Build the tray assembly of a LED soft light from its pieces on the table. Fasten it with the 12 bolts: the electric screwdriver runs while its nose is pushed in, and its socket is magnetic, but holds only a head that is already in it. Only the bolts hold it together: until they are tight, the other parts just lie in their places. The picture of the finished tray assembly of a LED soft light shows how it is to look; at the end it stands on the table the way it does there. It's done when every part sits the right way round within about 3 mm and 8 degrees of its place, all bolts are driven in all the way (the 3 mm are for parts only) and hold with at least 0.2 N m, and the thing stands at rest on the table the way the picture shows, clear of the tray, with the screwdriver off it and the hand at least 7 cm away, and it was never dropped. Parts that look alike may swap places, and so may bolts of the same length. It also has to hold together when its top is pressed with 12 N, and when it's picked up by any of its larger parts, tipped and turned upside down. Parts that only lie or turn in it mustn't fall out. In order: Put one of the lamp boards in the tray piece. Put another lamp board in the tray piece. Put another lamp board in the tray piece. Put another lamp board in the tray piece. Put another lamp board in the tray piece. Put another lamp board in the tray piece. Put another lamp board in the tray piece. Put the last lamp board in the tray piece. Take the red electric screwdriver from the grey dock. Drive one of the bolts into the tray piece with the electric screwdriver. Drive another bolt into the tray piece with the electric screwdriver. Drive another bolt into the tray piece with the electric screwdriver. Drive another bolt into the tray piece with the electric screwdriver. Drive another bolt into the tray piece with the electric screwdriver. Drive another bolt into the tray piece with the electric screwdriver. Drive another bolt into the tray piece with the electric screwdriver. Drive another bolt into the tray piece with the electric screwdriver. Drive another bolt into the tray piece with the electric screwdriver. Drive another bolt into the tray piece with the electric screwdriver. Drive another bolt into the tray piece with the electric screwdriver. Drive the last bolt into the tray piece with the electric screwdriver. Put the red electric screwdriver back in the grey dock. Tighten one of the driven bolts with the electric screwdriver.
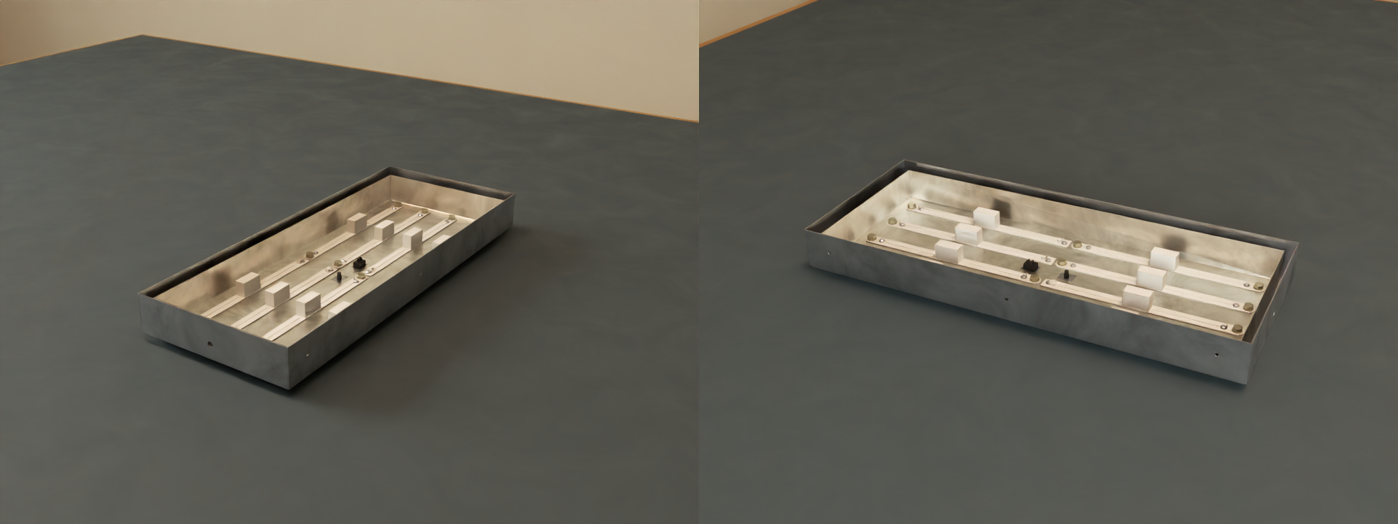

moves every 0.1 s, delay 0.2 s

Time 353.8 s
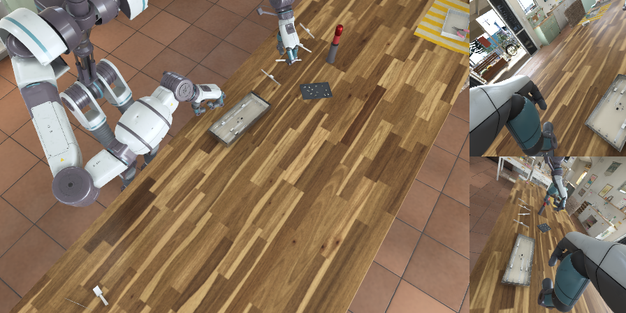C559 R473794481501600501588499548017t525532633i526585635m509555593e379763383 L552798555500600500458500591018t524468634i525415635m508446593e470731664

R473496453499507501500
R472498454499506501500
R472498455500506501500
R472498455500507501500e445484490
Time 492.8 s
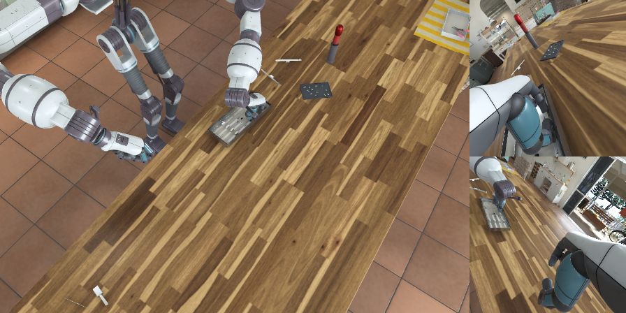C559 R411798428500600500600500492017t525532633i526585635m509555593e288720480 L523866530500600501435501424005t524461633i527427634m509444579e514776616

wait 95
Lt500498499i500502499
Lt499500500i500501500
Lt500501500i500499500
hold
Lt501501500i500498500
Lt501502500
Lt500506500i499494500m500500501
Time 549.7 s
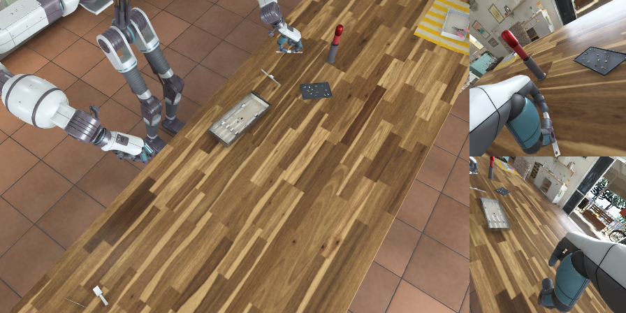C559 R411798428500600500600500492017t525532633i526585635m509555593e288720480 L569857626500600500400500501005t524460633i527426635m509444579e513758730

Le507487495
Le507487495
Le507486494
Le507487494
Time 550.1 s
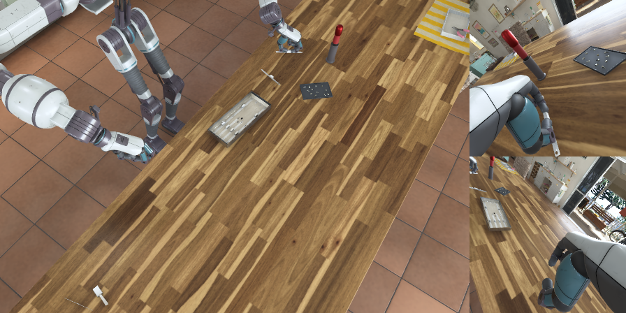C559 R411798428500600500600500492017t525532633i526585635m509555593e288720480 L569857626500600500400500501005t524460633i527426635m509444579e516752728

Le507486494
Le507486493
Le507486493
Le507486493
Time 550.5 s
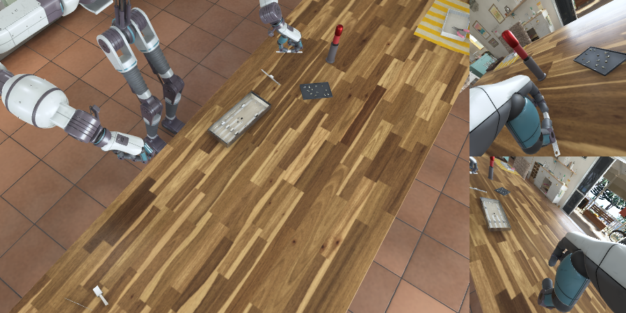C559 R411798428500600500600500492017t525532633i526585635m509555593e288720480 L569857626500600500400500501005t524460633i527426635m509444579e518747726

Le507486492
Le507485492
Le507485491
Le507485490
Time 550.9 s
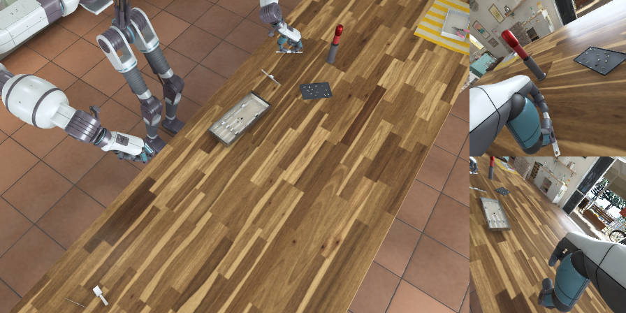C559 R411798428500600500600500492017t525532633i526585635m509555593e288720480 L569857627500600500400500501005t524460633i527426635m509444579e521741723

Le507484489
Le507484488
Le507484487
Le507483487
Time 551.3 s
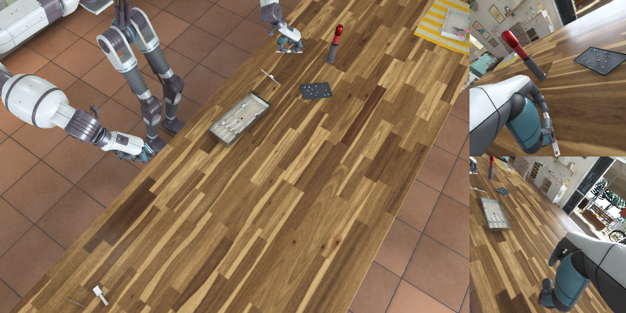C559 R411797428500600500600500492017t525532633i526585635m509555593e288720480 L569856626500600500400500501005t524460633i527426635m509444579e524734719

hold
hold
L500499500501500500500
hold
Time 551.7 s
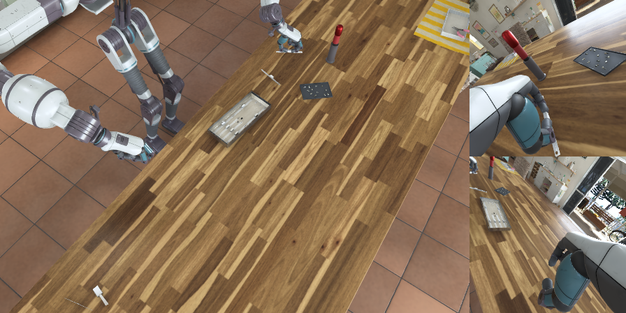C559 R411798428500600500600500492017t525532633i526585635m509555593e288720480 L569857626500600500400500501005t524460633i527426635m509444579e527729715

L500500500
hold
hold
L499496498
L497490495499500500500
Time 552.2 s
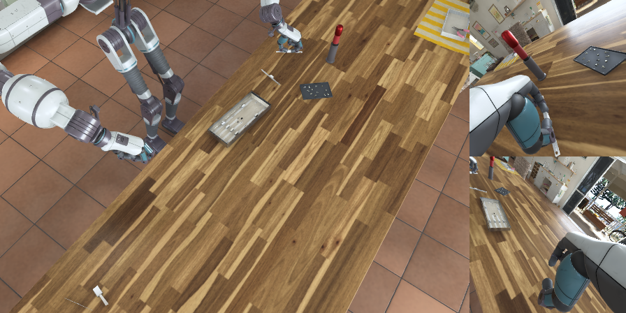C559 R411798428500600500600500492017t525532633i526585635m509555593e288720480 L569856626500600501400500501005t524460633i527426635m509444579e527729714

L491485484499499500500e498507504
L484482471500498500500e500518498
L479484461500495500500e505522485
L476487455500492500500
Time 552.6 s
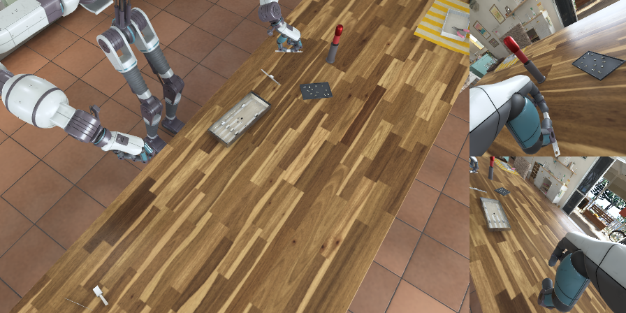C559 R411797428500600500600500492017t525532633i526585635m509555593e288720480 L566852622500600500400500500005t524460633i527426635m509444579e526729715

L475492453500488500500
L474495452500486500500e517508445
L474497452501485500500
L474497452501484500500e513510437
